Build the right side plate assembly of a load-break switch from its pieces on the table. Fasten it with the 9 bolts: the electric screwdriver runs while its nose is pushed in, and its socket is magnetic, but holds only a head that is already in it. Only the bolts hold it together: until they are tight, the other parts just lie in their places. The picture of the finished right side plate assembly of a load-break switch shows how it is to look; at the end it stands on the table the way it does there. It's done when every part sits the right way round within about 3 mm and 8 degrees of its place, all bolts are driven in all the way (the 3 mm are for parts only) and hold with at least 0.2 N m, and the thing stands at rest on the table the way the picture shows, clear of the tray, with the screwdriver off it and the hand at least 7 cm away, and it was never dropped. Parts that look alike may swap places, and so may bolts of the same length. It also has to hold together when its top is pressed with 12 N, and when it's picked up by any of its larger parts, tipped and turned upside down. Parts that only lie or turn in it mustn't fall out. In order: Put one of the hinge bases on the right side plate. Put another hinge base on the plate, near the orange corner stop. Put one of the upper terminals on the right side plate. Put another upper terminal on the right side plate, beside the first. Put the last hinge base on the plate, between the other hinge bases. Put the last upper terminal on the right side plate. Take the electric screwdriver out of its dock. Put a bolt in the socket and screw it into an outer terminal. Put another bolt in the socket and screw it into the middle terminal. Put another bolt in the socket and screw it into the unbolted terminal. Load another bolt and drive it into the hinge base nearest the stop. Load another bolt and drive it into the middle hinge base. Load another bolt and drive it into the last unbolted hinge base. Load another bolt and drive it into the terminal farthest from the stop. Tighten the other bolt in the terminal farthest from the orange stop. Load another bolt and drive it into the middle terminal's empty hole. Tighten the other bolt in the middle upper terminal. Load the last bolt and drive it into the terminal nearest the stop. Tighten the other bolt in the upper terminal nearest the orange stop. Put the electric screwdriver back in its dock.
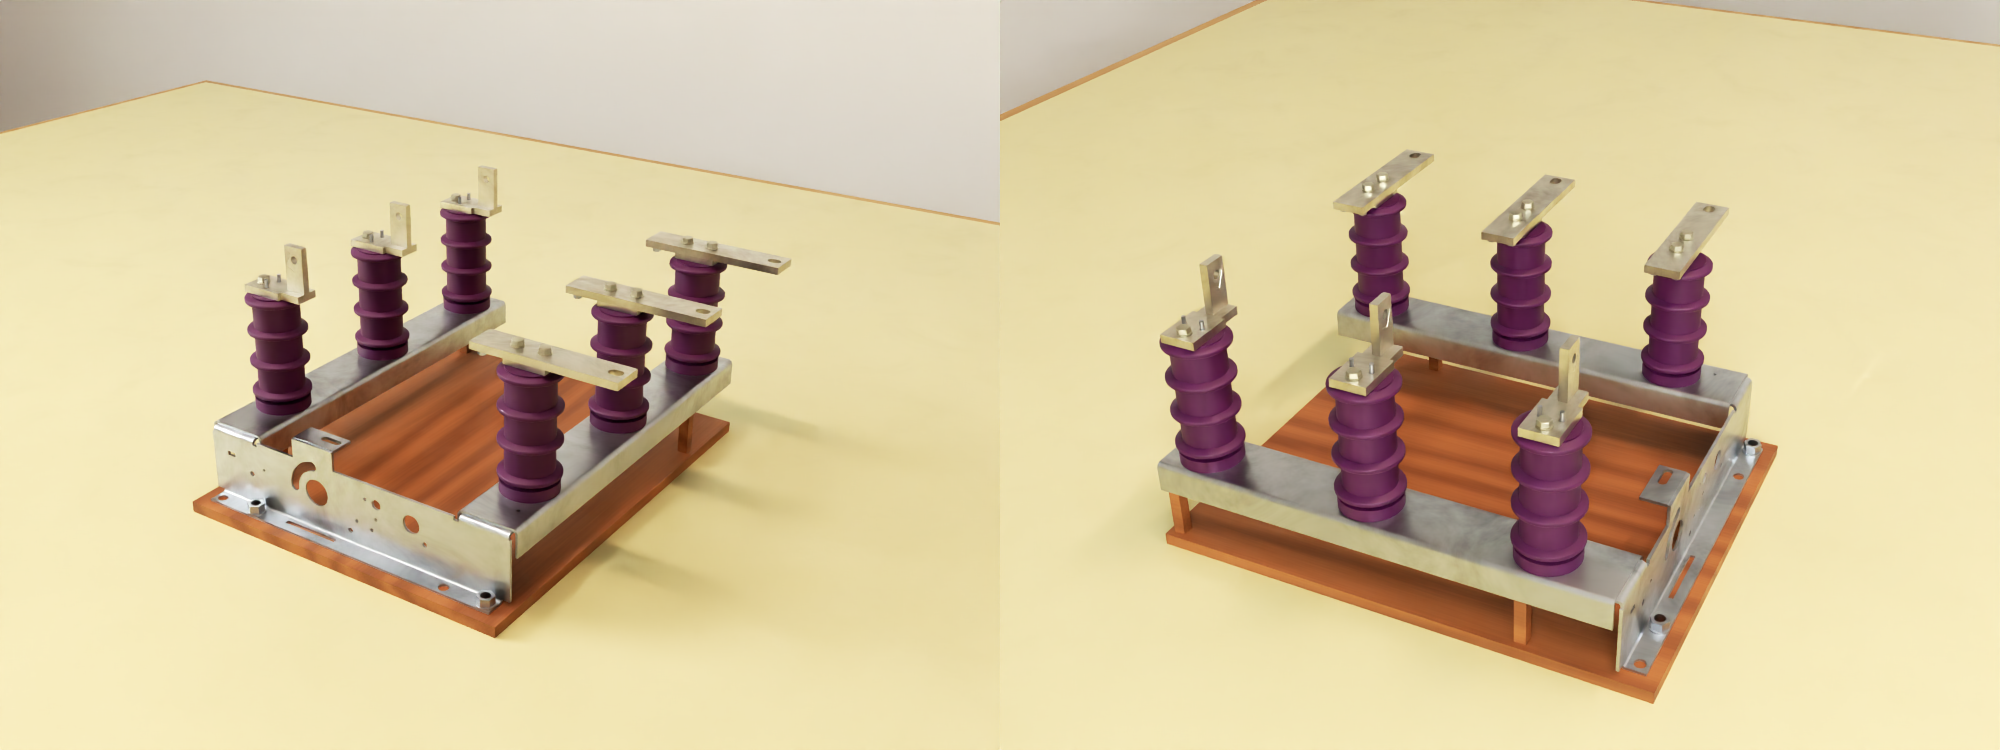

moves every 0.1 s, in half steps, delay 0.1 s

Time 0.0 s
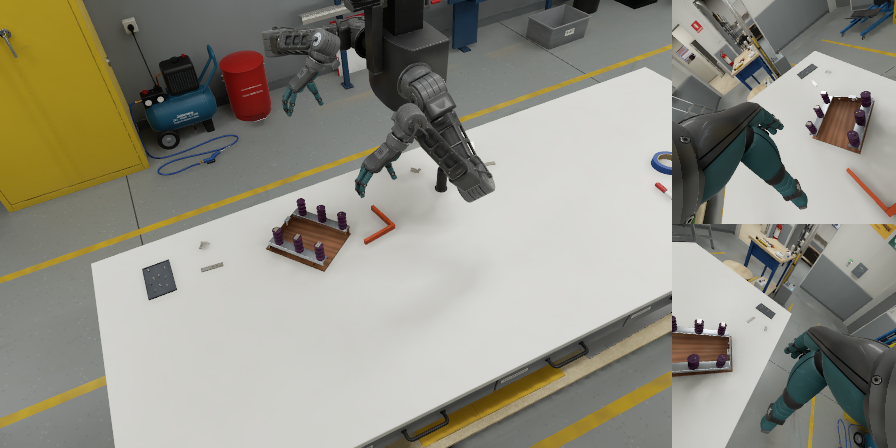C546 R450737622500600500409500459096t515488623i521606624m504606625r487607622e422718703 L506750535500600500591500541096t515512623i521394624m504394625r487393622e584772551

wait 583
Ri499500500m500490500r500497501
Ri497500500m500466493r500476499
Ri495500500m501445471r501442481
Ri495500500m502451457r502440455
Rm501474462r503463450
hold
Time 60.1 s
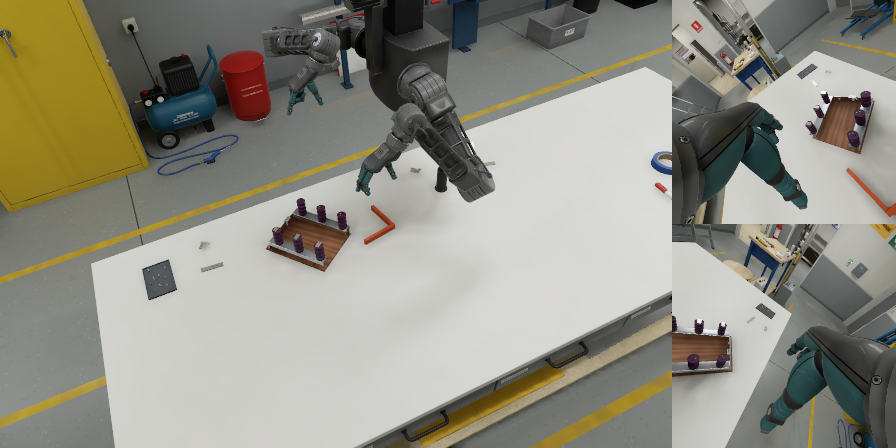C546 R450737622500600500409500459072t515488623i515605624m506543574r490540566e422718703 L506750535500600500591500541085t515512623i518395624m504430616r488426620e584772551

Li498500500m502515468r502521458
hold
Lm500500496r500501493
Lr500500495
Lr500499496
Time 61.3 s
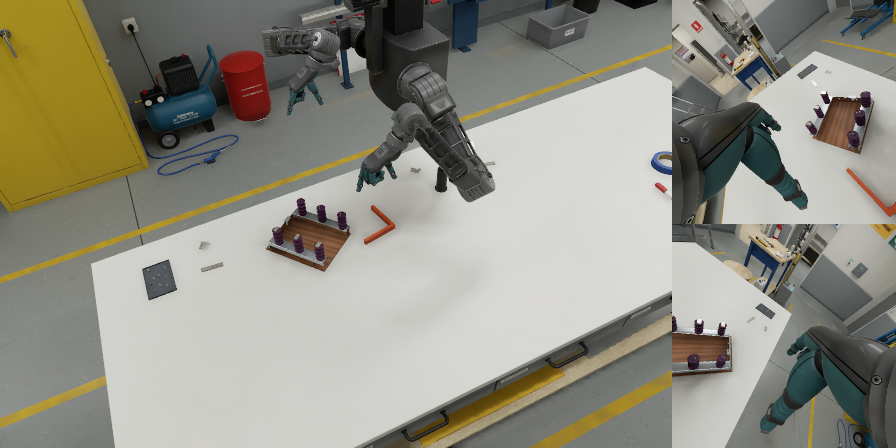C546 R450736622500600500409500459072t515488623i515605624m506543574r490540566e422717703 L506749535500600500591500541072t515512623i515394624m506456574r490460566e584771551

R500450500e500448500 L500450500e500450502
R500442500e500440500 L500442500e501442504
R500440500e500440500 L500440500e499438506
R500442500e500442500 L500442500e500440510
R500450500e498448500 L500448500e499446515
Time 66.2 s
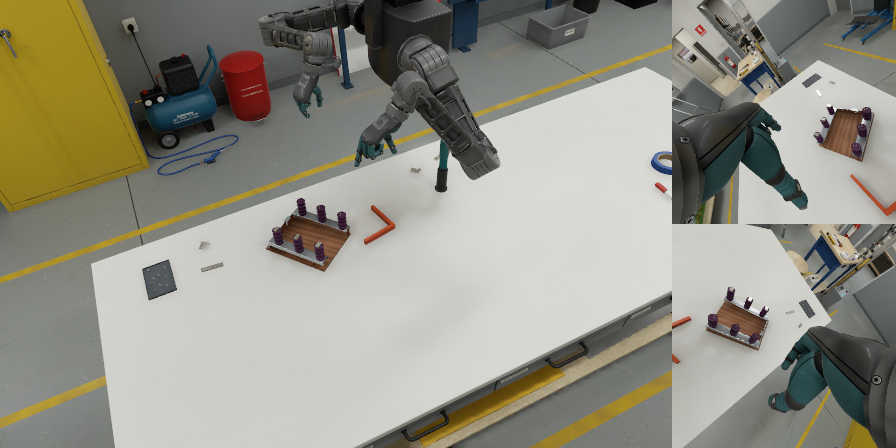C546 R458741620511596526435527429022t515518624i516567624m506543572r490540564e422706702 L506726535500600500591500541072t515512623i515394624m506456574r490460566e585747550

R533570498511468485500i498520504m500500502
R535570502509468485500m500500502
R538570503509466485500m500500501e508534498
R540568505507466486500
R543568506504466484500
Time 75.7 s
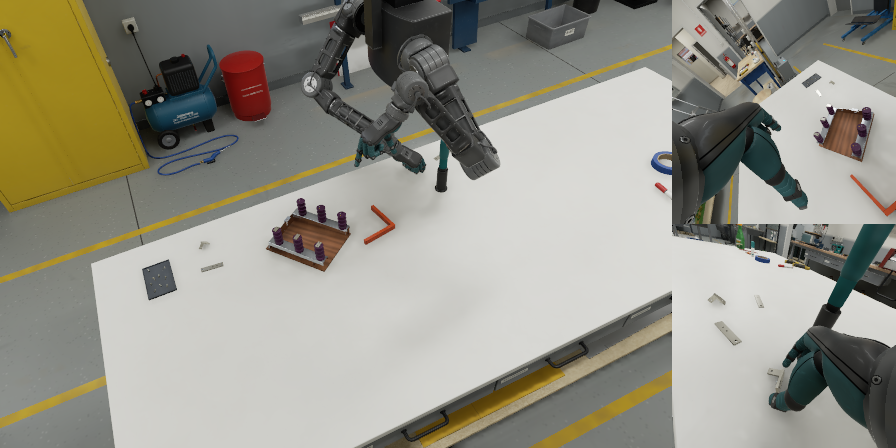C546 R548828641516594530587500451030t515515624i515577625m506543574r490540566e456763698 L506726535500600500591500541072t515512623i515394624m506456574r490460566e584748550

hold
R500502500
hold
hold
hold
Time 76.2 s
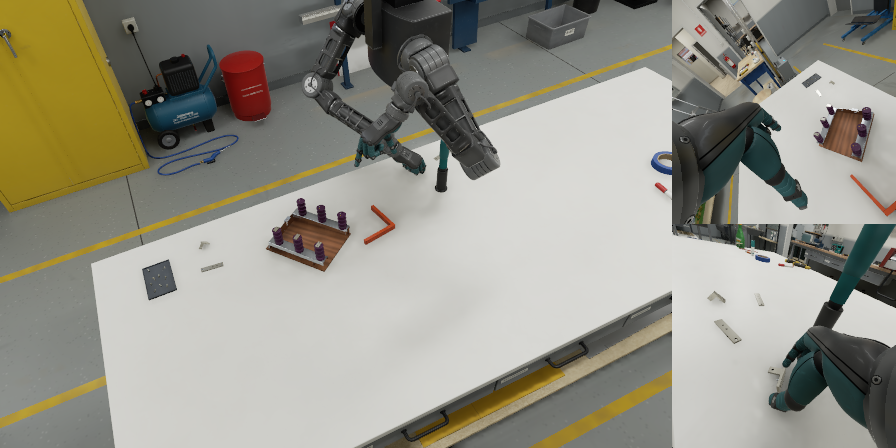C546 R548829641516594530587500451030t515515624i515577625m506543574r490540566e456763698 L506726535500600500591500541072t515512623i515394624m506456574r490460566e584748550

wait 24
R500500498
Rt500505500i500495500
hold
Rt500505500i500495500
Rt500504500i500495500
Rt500504500
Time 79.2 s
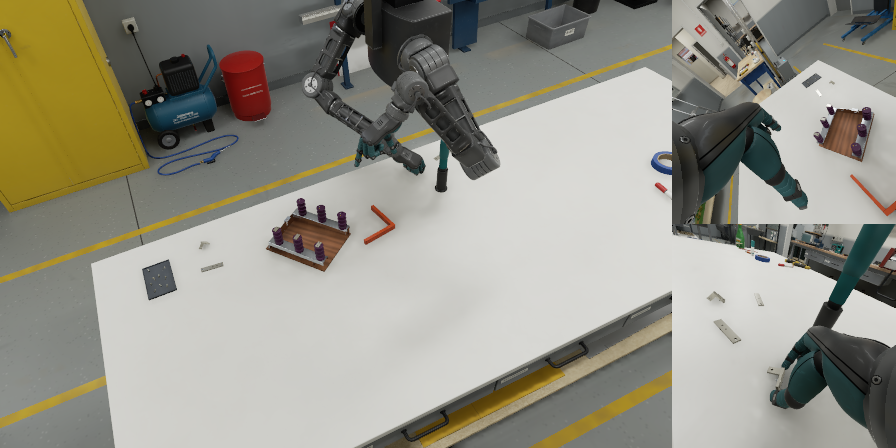C546 R548829640516594530587500451023t515520624i515572625m506543574r490540566e456763698 L506726535500600500591500541072t515512623i515394624m506456574r490460566e584748550

Ri500495500
Rt500504500i500498500
Rt500503499i500496499r500500499
Rt500507498i501492498m500500497r500500497
Rt500510498i501488497
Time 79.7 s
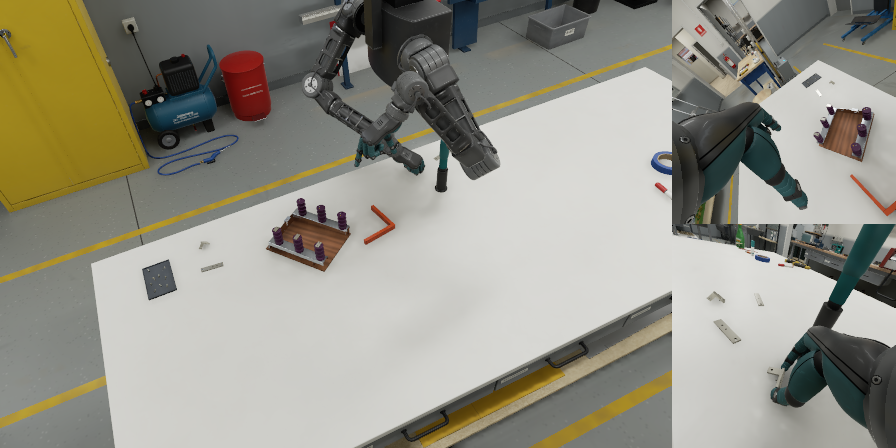C546 R548829640516594530587500451019t515523624i515569625m506543574r490540566e456763698 L506726535500600500591500541072t515512623i515394624m506456574r490460566e584748550

Ri501490498m500500497r500500497
Rt501511498i501489498m500500497r500500497
Rm500500497
Rm500500497r500500497
Rm500500497
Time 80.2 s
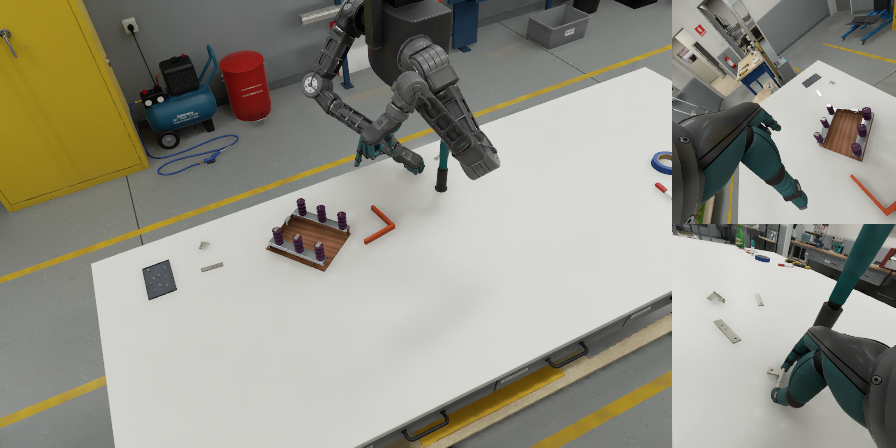C546 R548829640516594530587500451018t515523624i515568625m507543569r490541561e456763698 L506726535500600500591500541072t515512623i515394624m506456574r490460566e584748550

Rm500500497r500501497
Rm500500497r500501497
Rm500500497
Rm500501498r500501498
Rm500501498
Rm500501499r500501499
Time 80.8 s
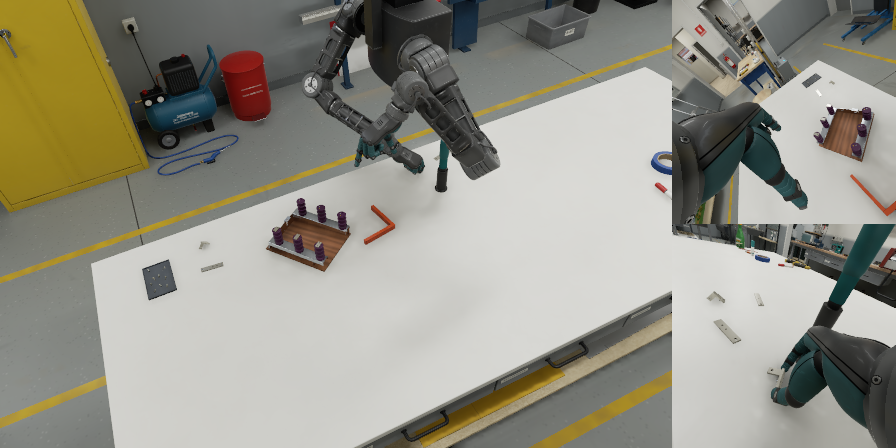C546 R548829640516594530587500451018t515523624i515568625m507544564r490542556e456763698 L506726535500600500591500541072t515512623i515394624m506456574r490460566e584748550

hold
Rr500501500
hold
R500498500
R500496500
R500492500
R500490500
R500486500
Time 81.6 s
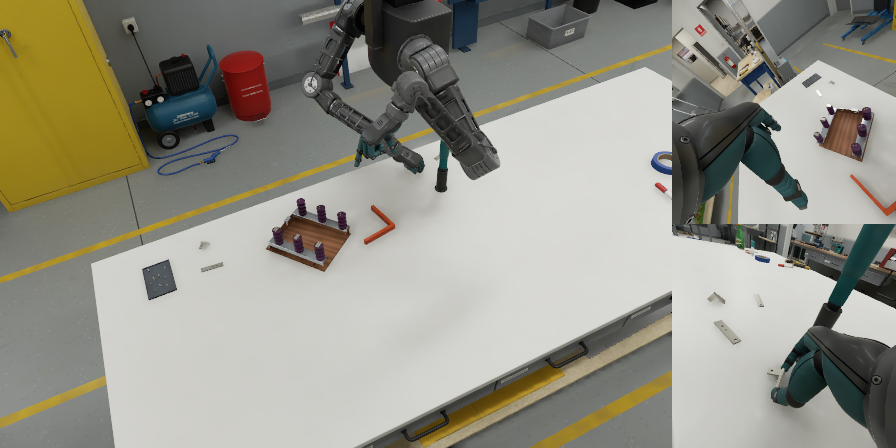C546 R548828640516594530587500451018t515523624i515568625m507545563r490543556e456763697 L506726535500600500591500541072t515512623i515394624m506456574r490460566e584748550

R500482500
R500478500
R500476500
R498476500
R500478500
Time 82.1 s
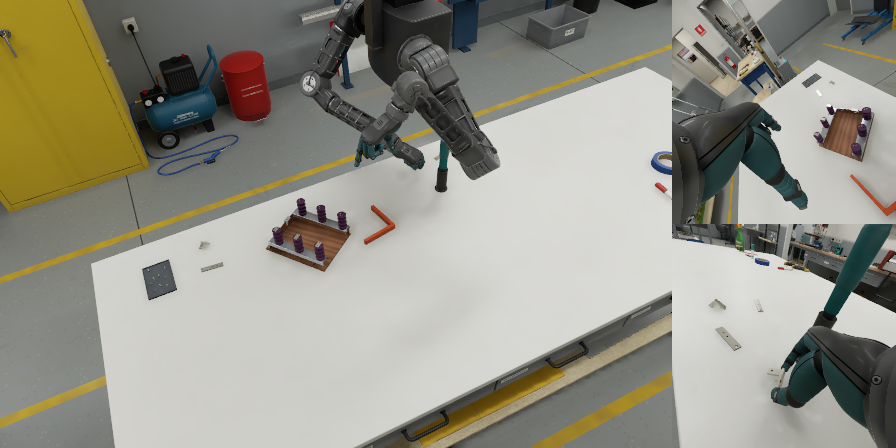C546 R548823641516594530587500451018t515523624i515568625m507545563r490543556e455762697 L506726535500600500591500541072t515512623i515394624m506456574r490460566e584748550

R500488500
hold
hold
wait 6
Rt500511498
hold
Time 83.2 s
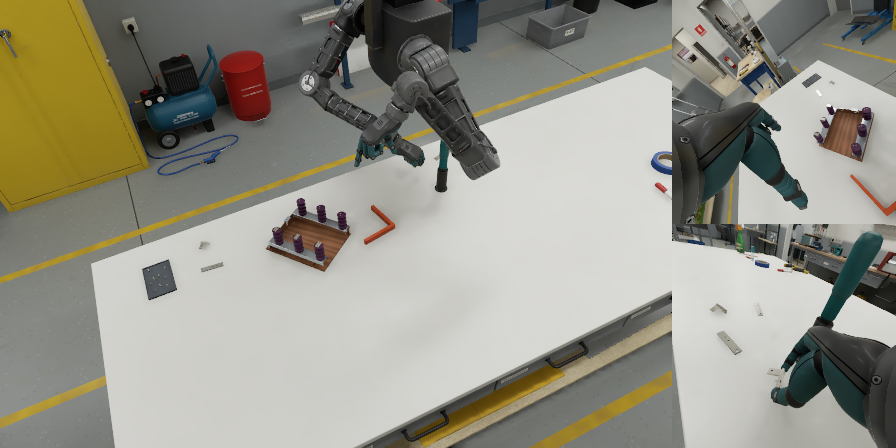C546 R548821641516594530587500451018t515523624i515568625m507545563r490543556e454761697 L506726535500600500591500541072t515512623i515394624m506456574r490460566e584748550

R500498498
Rt501511498i502489497
R500500500
hold
hold
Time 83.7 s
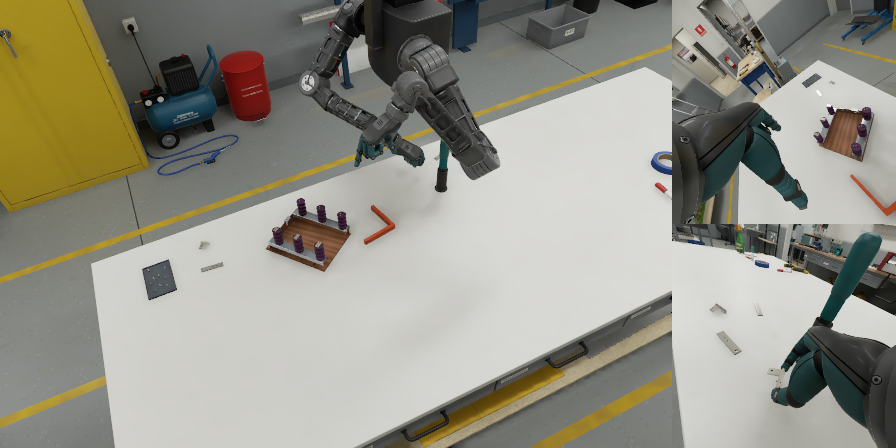C546 R548820640516594530587500451018t515523624i515568625m507545563r490543556e454761697 L506726535500600500591500541072t515512623i515394624m506456574r490460566e584748550

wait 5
Ri501490498
hold
Rt502511498
hold
hold
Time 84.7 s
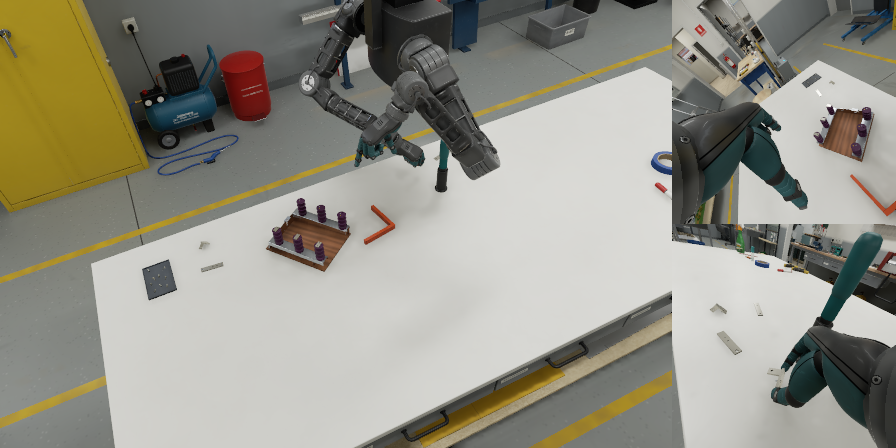C546 R548820641516594530587500451018t515523624i515568625m507545563r490543556e454761697 L506726535500600500591500541072t515512623i515394624m506456574r490460566e584748550

hold
Rt500511498
hold
hold
Ri502489497
hold
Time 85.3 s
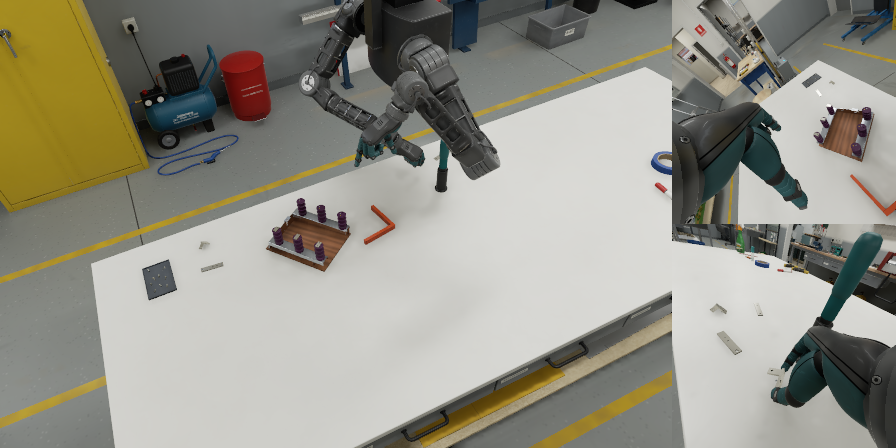C546 R548820641516594530587500451018t515524624i515568625m507545563r490543556e454761697 L506726535500600500591500541072t515512623i515394624m506456574r490460566e584748550

hold
hold
hold
hold
hold
Rt501511498
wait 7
Rt502511498
Ri501490498
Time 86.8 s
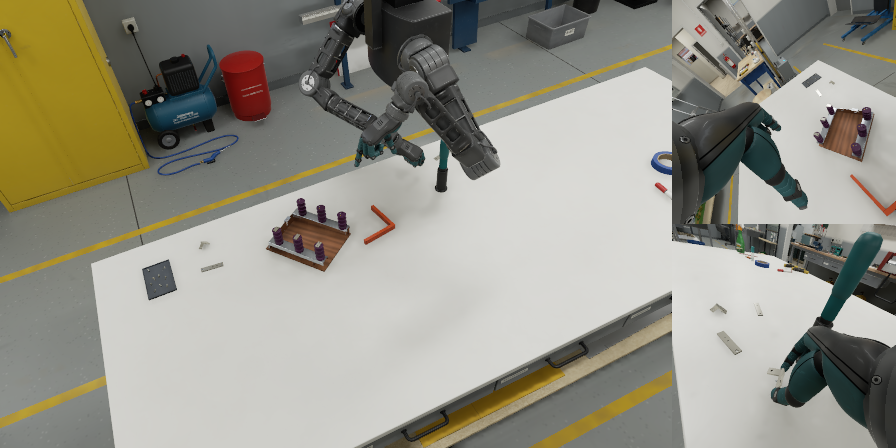C546 R548820641516594530587500451018t515523624i516568625m507545563r490543556e454761697 L506726535500600500591500541072t515512623i515394624m506456574r490460566e584748550

hold
hold
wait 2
Rt500511497
hold
Ri501489497
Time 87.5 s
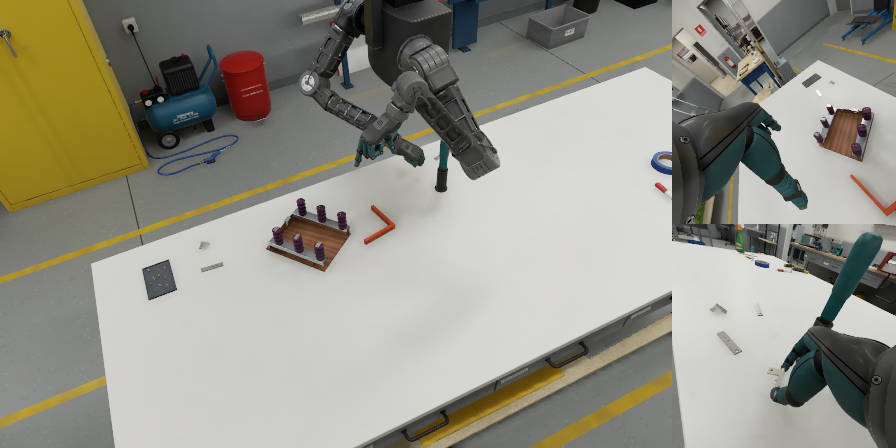C546 R548820641516594530587500451018t516523624i515568625m507545563r490543556e454761697 L506726535500600500591500541072t515512623i515394624m506456574r490460566e584748550

hold
hold
hold
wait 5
Rt500511498
hold
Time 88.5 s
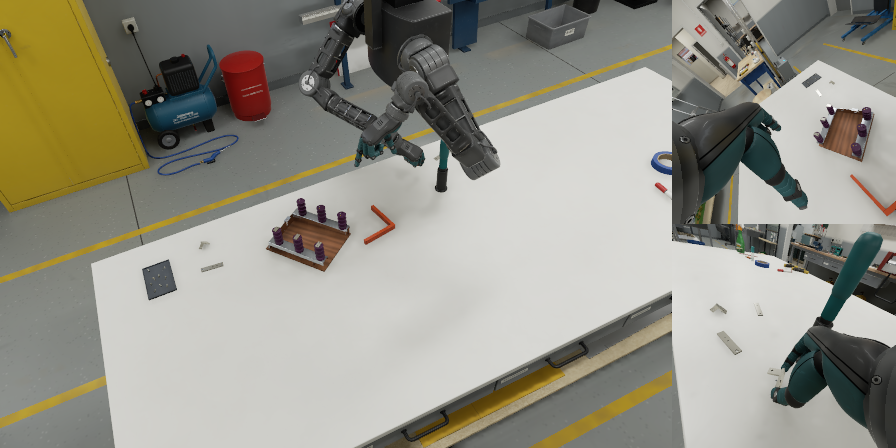C546 R548820641516594530587500451018t516523624i515568625m507545563r490543556e454761697 L506726535500600500591500541072t515512623i515394624m506456574r490460566e584748550

hold
hold
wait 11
R501498496500502498500 L498500500500502500500t500489501i500511501
R501496489500506498500 L493502504500506500500t500488501e508492498
R503492481501512496500 L484504510498514500500t500486501i500513501e517482496
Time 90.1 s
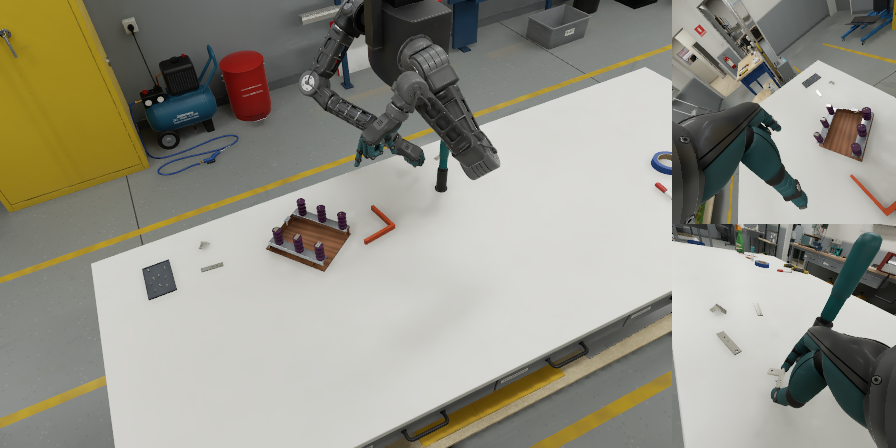C546 R548820640517594529587500451018t515523624i515568625m507545563r490543556e454761697 L506726535500600500591500540068t515510624i515398625m506456574r490460566e584747550

R507486469500518492500e502502501 L477508516498522499500t500488500i500513500e521474493
R506482459499524488500 L468512522498528499500t500487500i500513500e522468488
R505478452499530486500 L461514526498534500500t500488500i500512500e514472488
R505478452500534484500 L460516530499538502500t500489500i500512500
R500478451500534484500 L461518534497538503500t500490500i500512500
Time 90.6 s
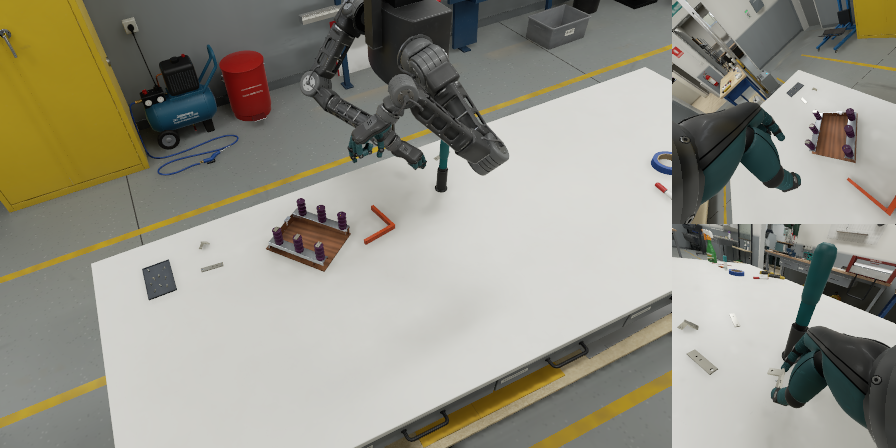C546 R550816631530592525576492435018t515523624i515568625m507545563r490543556e455763699 L499729539501600498598500519036t515488624i515419625m506456574r490460566e589740548

R496478451500534484500 L460518537497538503500t500491500i500512500
R494476452500532482500 L462518536499538504500t500491500i500510500
R492476452500532482500 L463520536501538504500t500490500i499505500e483500490
R489478453500532482500 L464522540501538506500t500499499i500503499
R485478454500532482500 L465522542499538506500t501490497i502513496m500500498r500500498
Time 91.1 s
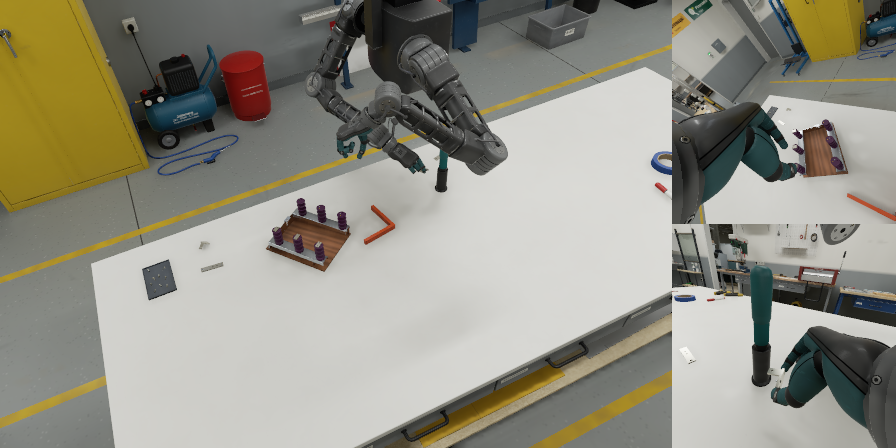C546 R550809617551585512550482415018t515523624i515568625m507545563r490543556e459767704 L488734549497600497598502483013t515474625i515435625m506456574r490460566e586738544

R481478455500532482500 L465526544501538506500t501482494i503521493m500500497r500500497
R477478456501532479500 L468528545502536508500t502478493i503521492m500500497r500500497
R475478459501530479500 L471528548504536509500t501486496i502511496m500500497r500500497
R472480462501530479500 L472528552505538511500t499509504i497486505m500500502r500500502
R468480463499532480500 L472530552505536511500m500501503
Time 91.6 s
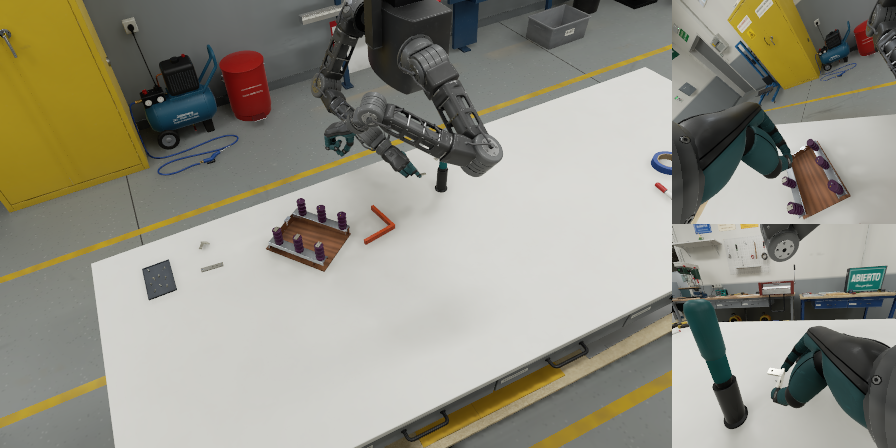C546 R545803604567574495519476405018t515523624i515568625m507545563r490543556e465771709 L479741562490600501586509450000t516461621i518451621m506456571r490459563e582737542

R464480463499530478500 L474534554507536513500i498488503
R463482466499530478500 L477538555509536512500
R459484469501530477500 L479544559510534514500t500501500m500500501
R456484472501530477500 L482548560511532518500
R453486475499530478500 L484558560513528519500
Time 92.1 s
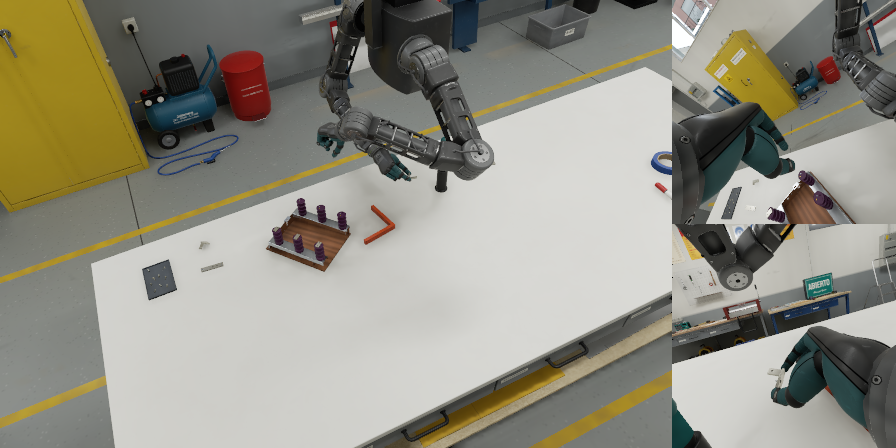C546 R535797594577558475486476404018t515523624i515568625m507545563r490543556e472775715 L472751577481597512562522425008t515470625i515437625m506457574r490460566e576741542

R449486478498528476500 L487568557513524518500
R448488482496528476500 L490572550513520518500
R444490483496528476500 L490572542510514516500
R443492487496528476500 L492568533507508511500
R440492492496528476500 L492556525503504505500
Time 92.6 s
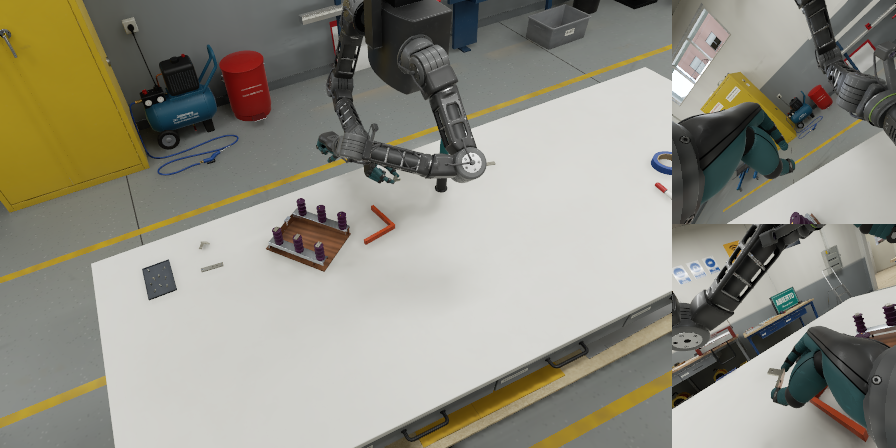C546 R521793587579540453457481412018t515523624i515568625m507545563r490543556e478777720 L468768592469591528540539417008t515470625i515437625m506457575r490460566e576755553

R437494497496528476500 L491540515500502502500
R436496499496528474500 L492524508
R435498502494528475500 L495512503
R430500507492528477500 L499504502
R427502514492526475500
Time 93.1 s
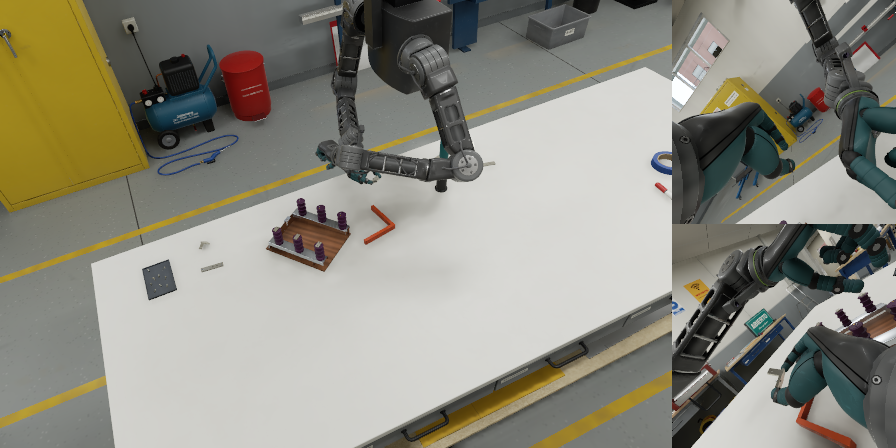C546 R504791586570520432432491427018t515523624i515568625m507545563r490543556e483778726 L466778596467590530537541417008t515470625i515437625m506457575r490460566e575759557

R426504518492526475500 L500500500
R426506524490526476500e479494524
R429508530490526476500e480492526
R431508538488526476500
R429508544486526477500
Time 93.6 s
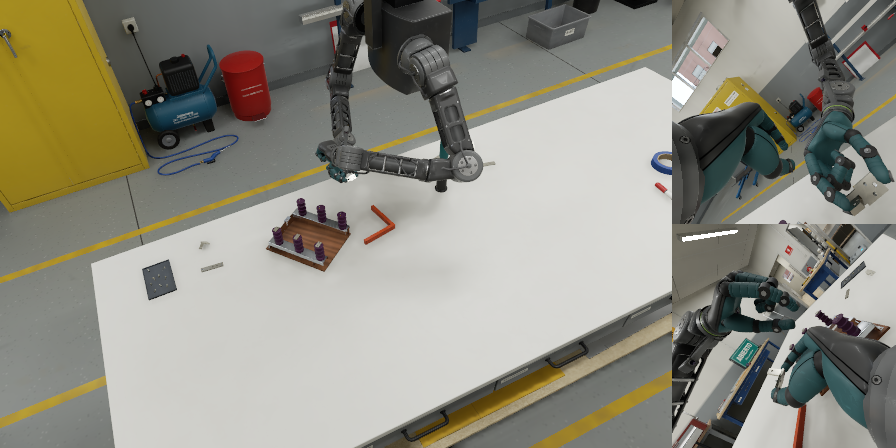C546 R483791591553499415415503447018t515523624i515568625m507545563r490543556e477776732 L466778596467590530537541417008t515470625i515437625m506457575r490460566e575759557

R431510546486524479500
R441510543487520481500
R455508536490516484500
R469504526493512489500
R483502514
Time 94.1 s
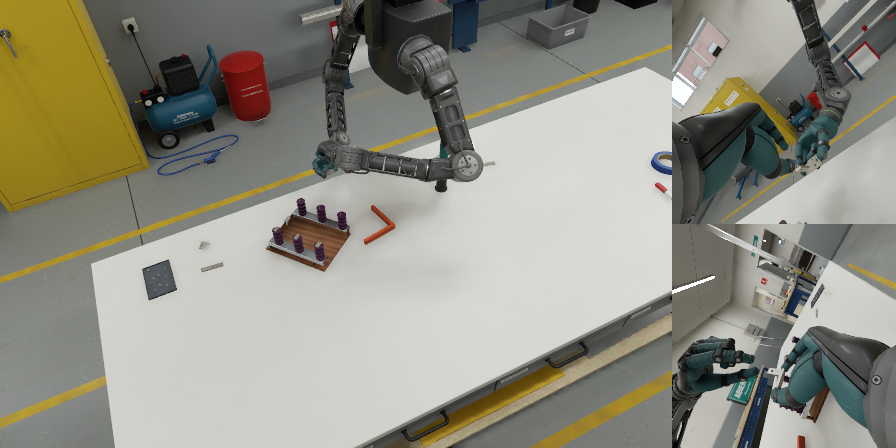C546 R465793602533480408408515464018t515523624i515568625m507545563r490543556e473773740 L466778597467590530537541417008t515470625i515437625m506457575r490460566e575759557

R493502506498502499500
hold
hold
hold
hold
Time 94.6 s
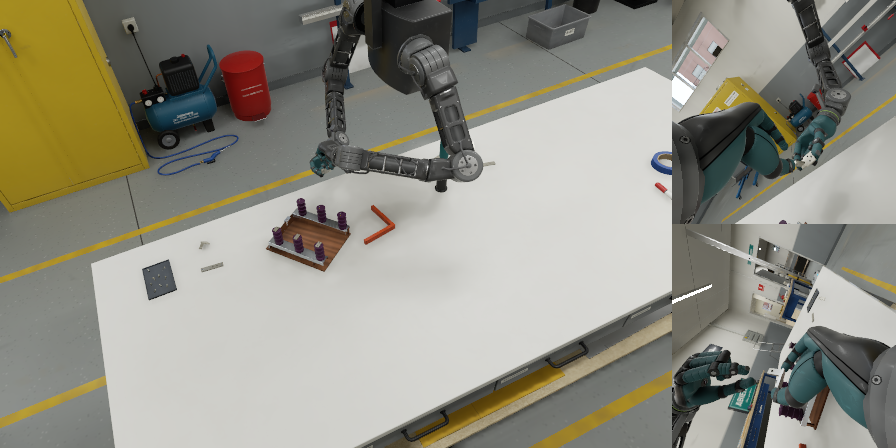C546 R463793604530477407407516466018t515523624i515568625m507545563r490543556e473773741 L466778596467590530537541417008t515470625i515437625m506457575r490460566e575759557

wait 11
Rt500511498
hold
hold
hold
hold
Rt501511498
Ri502490498
hold
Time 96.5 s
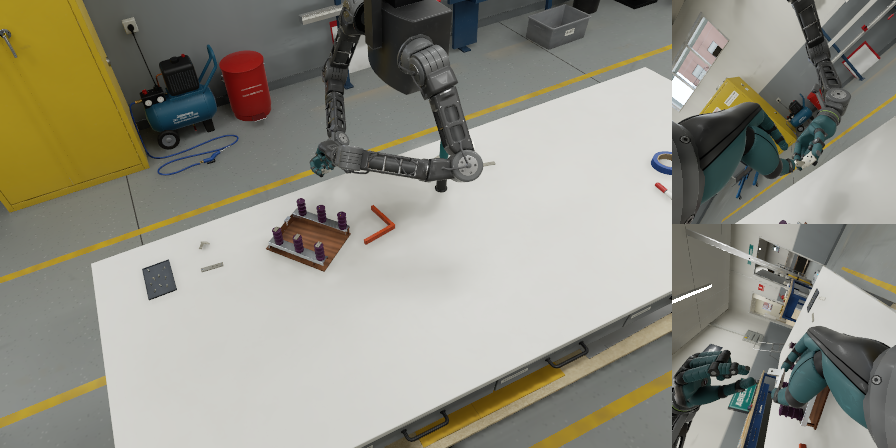C546 R463793604530477407407516466018t514523624i515568625m507545563r490543556e473773741 L466778596467590530537541417008t515470625i515437625m506457575r490460566e575759557

hold
hold
hold
Rt502511498
hold
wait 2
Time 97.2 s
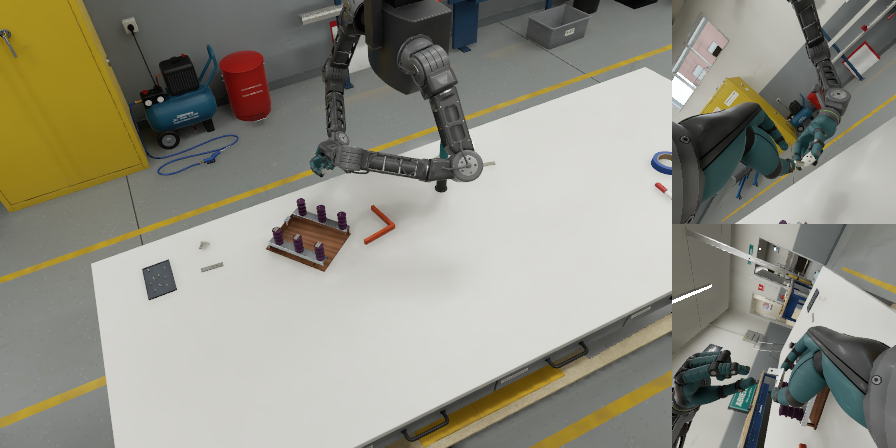C546 R463793604530477407407516466018t515524624i515568625m507545563r490543556e473773741 L466778596467590530537541417008t515470625i515437625m506457575r490460566e575759557

hold
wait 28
Rt502511498
hold
hold
hold
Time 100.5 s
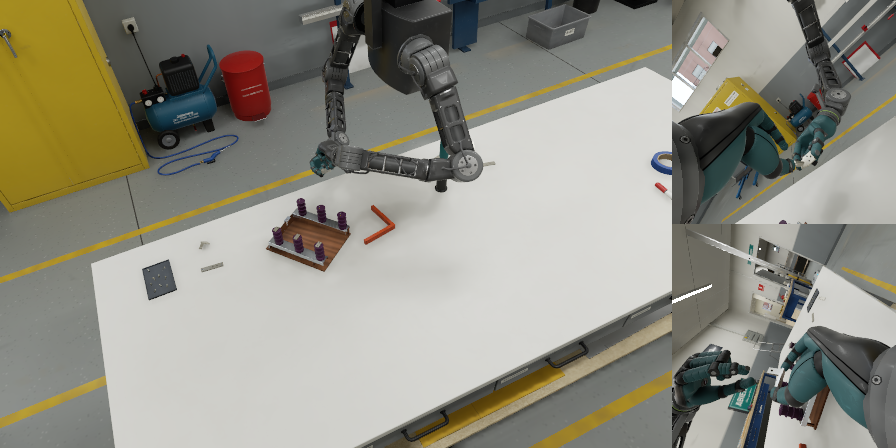C546 R463793604530477407407516466018t516524624i515568625m507545563r490543556e473773741 L466778596467590530537541417008t515470625i515437625m506457575r490460566e575759557

hold
hold
hold
Rt500510498
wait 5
L498504500500500502500
L496510501503498503500
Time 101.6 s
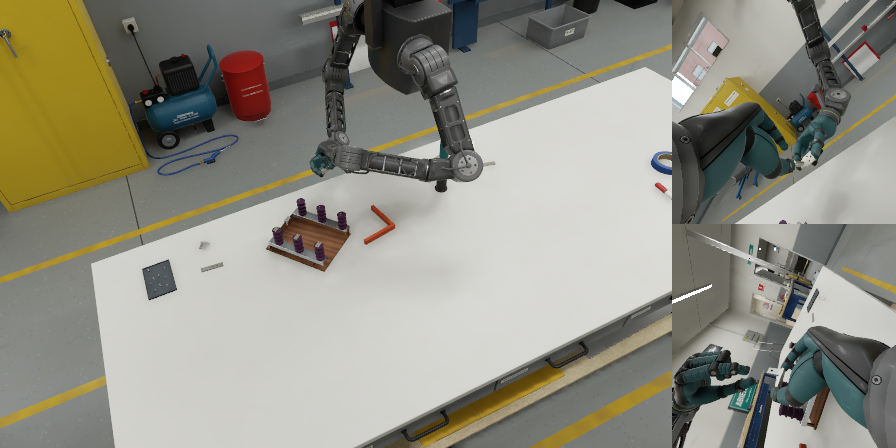C546 R463793604530477407407516466018t516524624i515568625m507545563r490543556e473773741 L466778596467590530537541417008t515470625i515437625m506457575r490460566e575759557

L494518501
L493524504504498501500
L489526507
L489526507502500501500
L491520506500500502500
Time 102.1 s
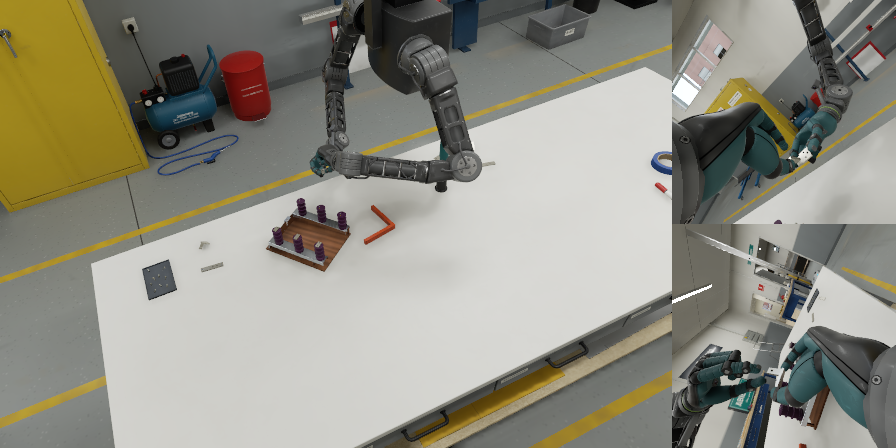C546 R463793604530477407407516466018t516524624i515568625m507545563r490543556e473773741 L464783597465588532538544419008t515470625i515437625m506457575r490460566e575761560

L493514506
L497510503
L498506500
hold
hold
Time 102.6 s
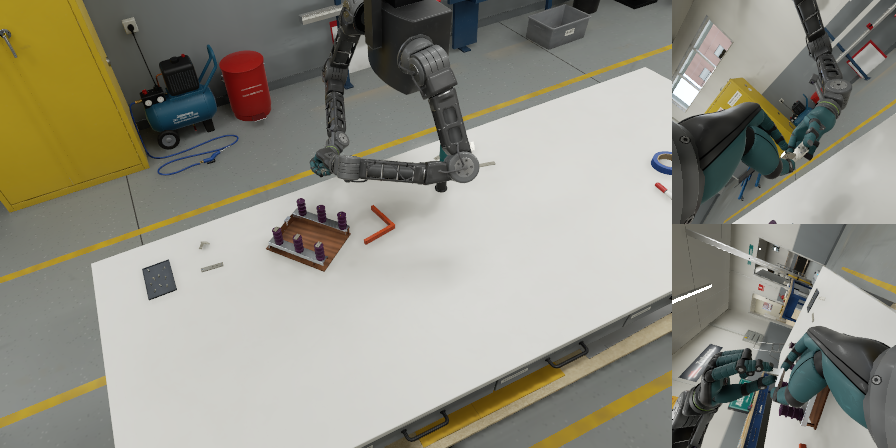C546 R463793604530477407407516466018t516524624i515568625m507545563r490543556e473773741 L462787599464588532537545419008t515470625i515437625m506457575r490460566e574763561

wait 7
Lt500494500i500504500
hold
Lt500494500i500504500
Lt500495500i500504500
Lt500495500i500504501
Lt500495500i500504500
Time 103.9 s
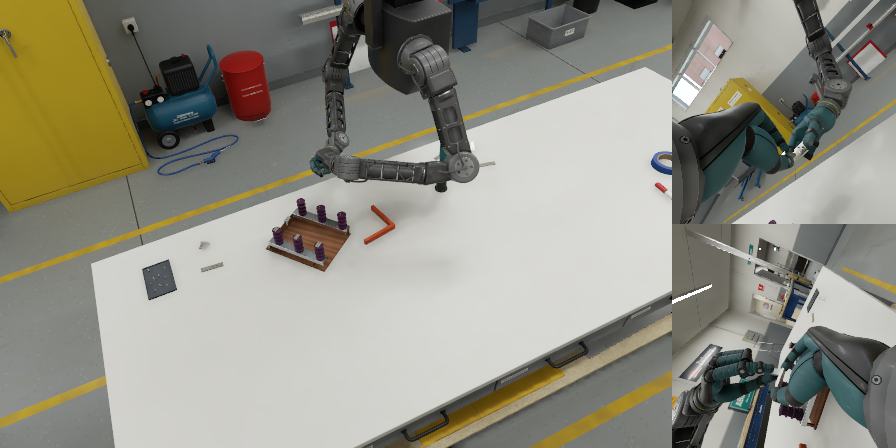C546 R463793604530477407407516466018t516524624i515568625m507545563r490543556e473773741 L462787599464588532537545419000t515463625i516442625m506457575r490460566e574763561

Lt500495500i501506500
Lt500496499i501505499m500500499
Lt501492497i502509497m500500498r500500498
Lt501488495i502512495m500500497r500500497
Lt501486495i501509496m500500497
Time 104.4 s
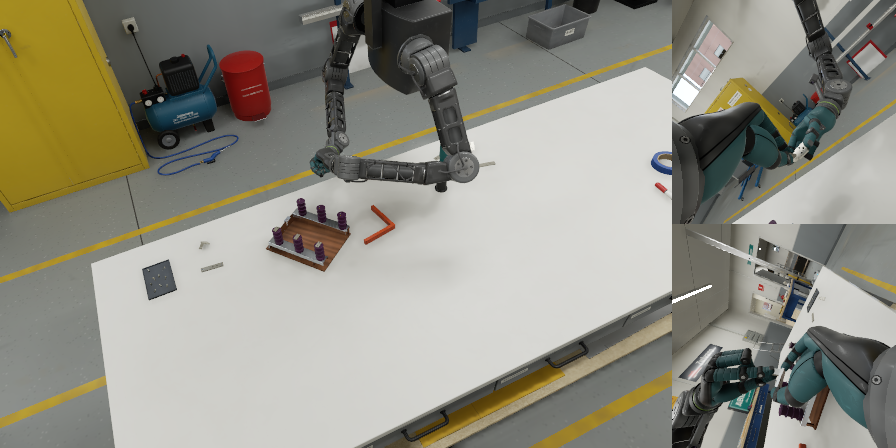C546 R463793604530478407407516466018t516524624i515568625m507545563r490543556e473773741 L462787599464588532537545419000t515461625i517447626m506457574r490459565e574763561

Lt501487495i501507496m500500497r500500497
Ri501489497 Lm500500497r500500497
Lt501487495m500500497
Lt501489496i502511496m500500497r500499497
Lt501490497m500500497
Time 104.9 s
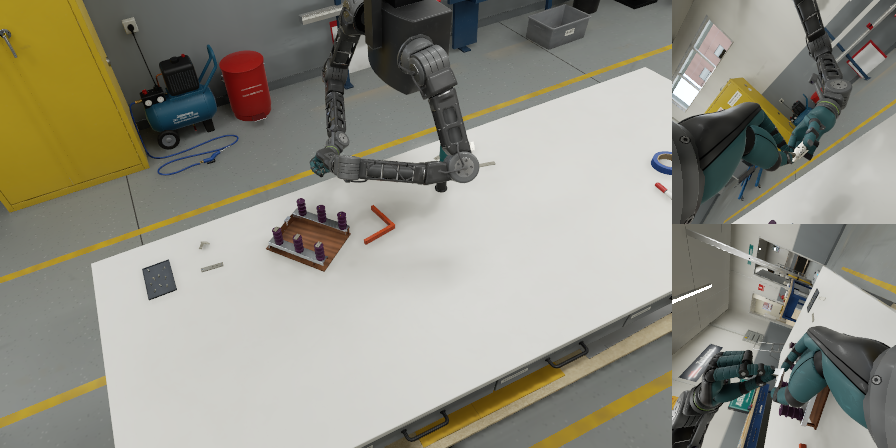C546 R463793604530477407407516466018t515524624i515568625m507545563r490543556e473773740 L462787599464588532537545419000t515458624i516444626m506456569r490459560e574763561

L500500500t501491497i502512496m500500497r500499497
Lm500500497
Lm500500497r500499498
Lm500499498
Lr500499499
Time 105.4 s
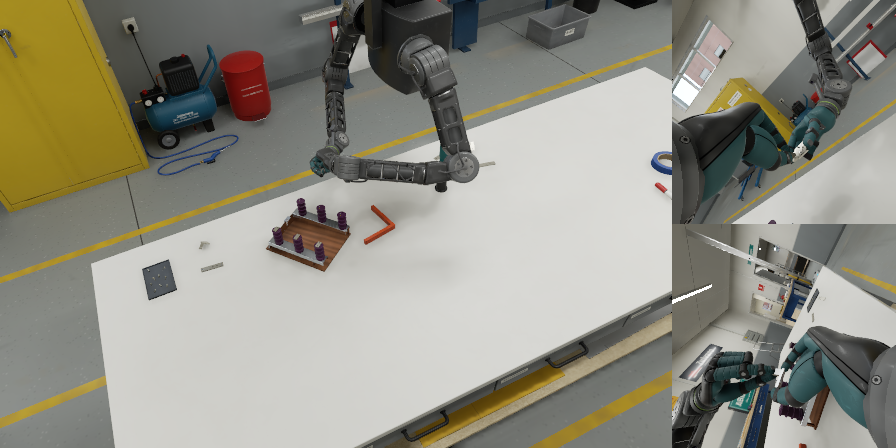C546 R463793604530477407407516466018t515523624i515568625m507545563r490543556e473773740 L462787599464588532537545419000t515459624i516445626m506456564r490458556e574763561

Lm500499499
hold
Rt501510498i501491498
Rt501504499i501496499 Lt502490497
Rt500499500i500501500
Rt500497500i500502500
Rt500496500i500504500 Lt502490496
Rt500492500i500509500m500499504r500499503
Rt500494500m500500506r500497506
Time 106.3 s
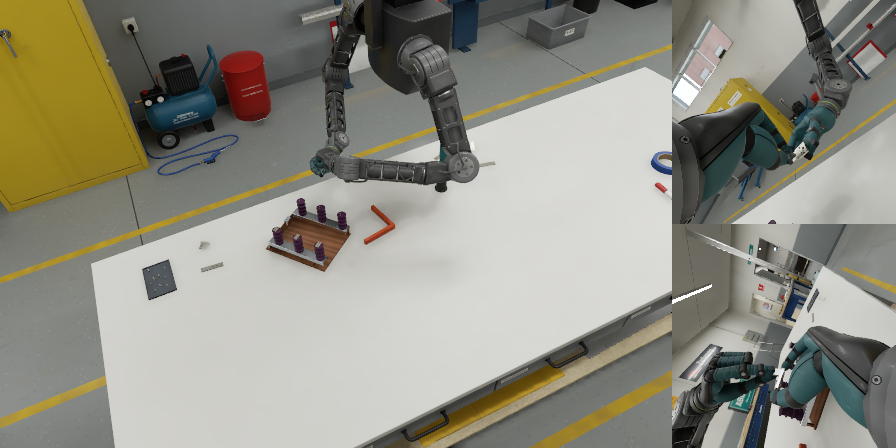C546 R463793604530477407407516466023t515520624i515572625m507545563r490543556e473773741 L462787599464588532537545419000t515459624i516445626m506455563r490457556e574763561

Rm500500506r500497507
Rm500500506r500499506
Rm500499505r500500504
hold
Rm500500502
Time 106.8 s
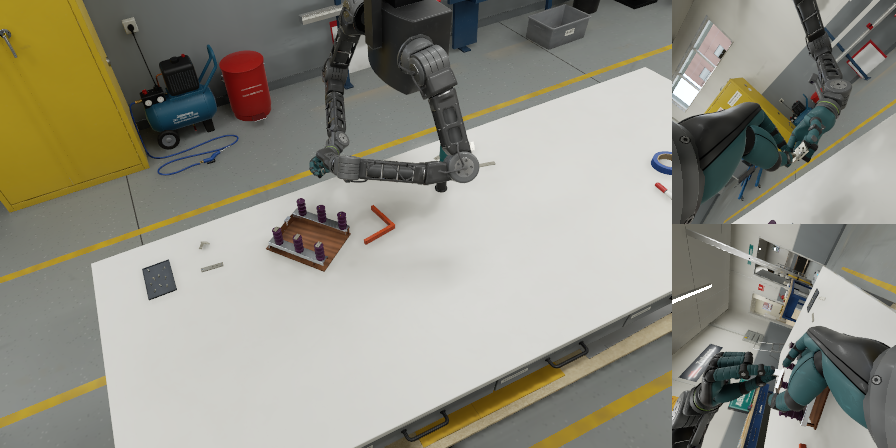C546 R463793604530477407407516466032t515515624i515579625m507543573r490541565e473773741 L462787599464588532537545419000t515459624i516445626m506455563r490457556e574763561

Rr500500501
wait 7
R499500502
R496502509
R494504518
R489508531
R486510543
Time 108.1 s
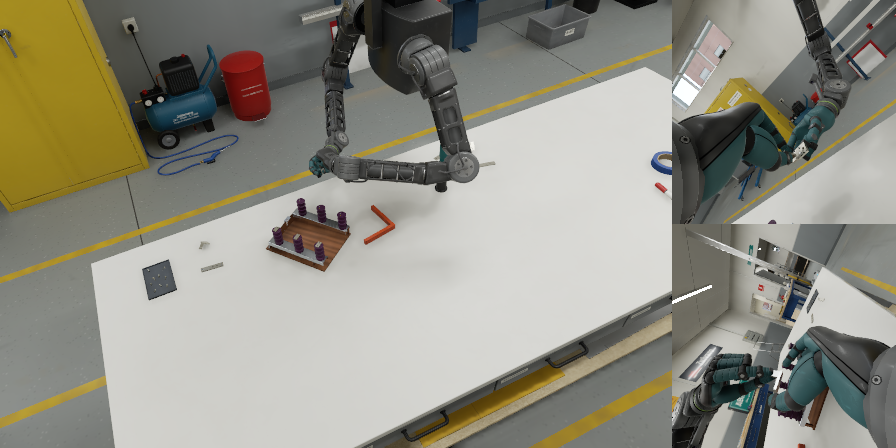C546 R462793606530477407407516466032t515514624i515579625m507544574r490541566e472772742 L462787599464588532537545419000t515459624i516445626m506455563r490457556e574763561

R485510547
R488510542
R491508531
R494504518
R496502507
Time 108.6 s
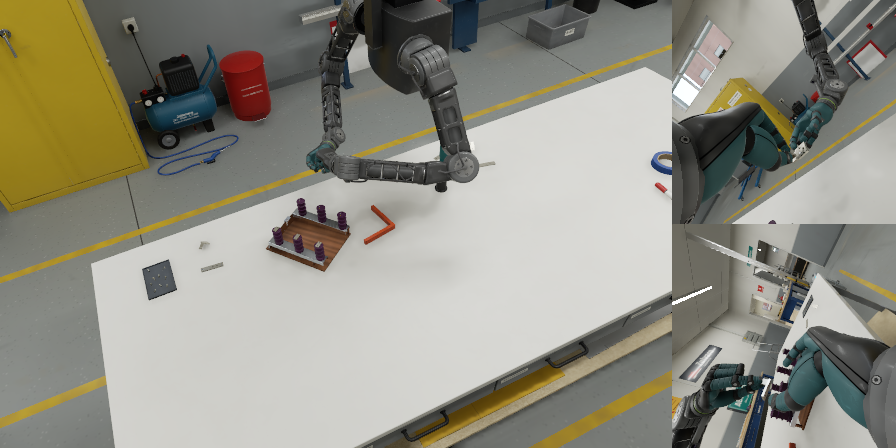C546 R458796617530478407407516466032t515514624i515579625m507544574r490541566e469768750 L462787599464588532537545419000t515459624i516445626m506455563r490457556e574763561

hold
hold
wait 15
Lt502490497
hold
hold
